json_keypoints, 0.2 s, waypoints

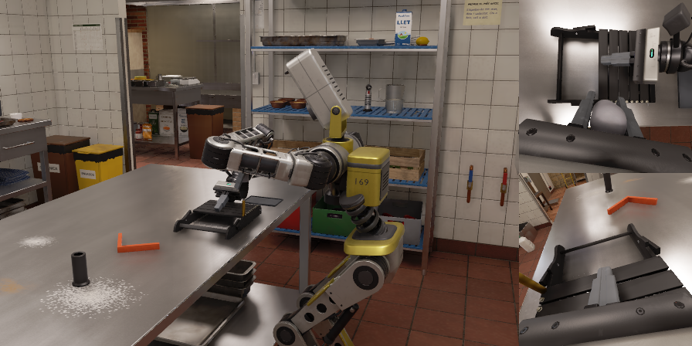R 468 70 55, 4 89 -46, 100 -5 0, 0. L 366 77 159, 43 -6 -90, -16 -99 -1, 34. Base. Camera -442 1716 653, 40 -89 -24, -91 -41 -1
{"right": {"points": [462.8, -36.4, 110.3, 457.6, 70.3, 54.7, 477.6, 69.4, 54.7]}, "left": {"points": [314.1, 85.0, 266.4, 361.8, 50.4, 158.4, 370.6, 104.1, 158.8]}, "base": [0.0, 0.0, 0.000]}

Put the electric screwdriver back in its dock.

{"right": {"points": [463.2, -36.2, 108.2, 457.8, 70.2, 52.0, 477.7, 69.3, 52.0]}, "left": {"points": [314.8, 86.2, 263.9, 362.4, 56.3, 155.6, 369.6, 100.2, 155.7]}}
